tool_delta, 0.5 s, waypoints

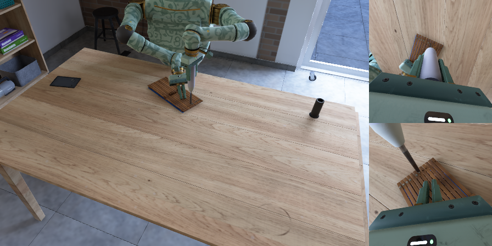R -3 917 1192, 20 64 -75, -97 0 -25, 9. L 38 756 1146, 0 100 0, -61 0 -79, 36. Base. Camera 948, 0 68 73, 100 -1 0

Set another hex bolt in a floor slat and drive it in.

R500500500500500500501 L500500503500500500490 B500500500
